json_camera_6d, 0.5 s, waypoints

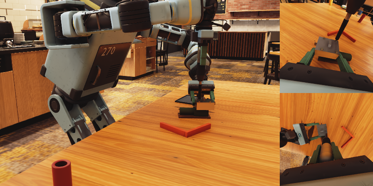R 240 -123 1076, -1 97 23, 4 23 -97, 32. L 267 40 1165, -6 67 -74, -100 -1 6, 70. Base. Camera 369, -1 -97 -24
{"right": {"position": [0.240, -0.123, 1.076], "rotation": [0.999, 0.001, 0.040, 0.039, 0.234, -0.972], "gripper": 0.032}, "left": {"position": [0.267, 0.040, 1.165], "rotation": [-0.033, -0.745, -0.666, -0.998, -0.014, 0.065], "gripper": 0.070}, "base": [0.000, 0.000, 0.000]}

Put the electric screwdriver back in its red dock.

{"right": {"position": [0.208, -0.138, 0.997], "rotation": [0.999, 0.001, 0.039, 0.038, 0.235, -0.971], "gripper": 0.000}, "left": {"position": [0.269, 0.020, 1.185], "rotation": [0.010, -0.741, -0.671, -0.999, -0.041, 0.031], "gripper": 0.090}, "base": [0.000, 0.000, 0.000]}
